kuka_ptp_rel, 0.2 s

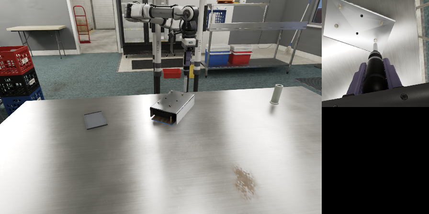R joints 70 102 -84 121 103 -89 -37, 645 -63 256, 0 0 -100, -100 5 0, 31. Torso joints 676. Base. Camera 1594 -305 520, -88 10 -47, 12 99 -1

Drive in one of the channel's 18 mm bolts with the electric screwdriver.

PTP_REL {A1 0.46, A2 -0.27, A3 -0.16, A4 0.05, A5 -0.31, A6 0.02, A7 -0.44}
GRIP(1.1)
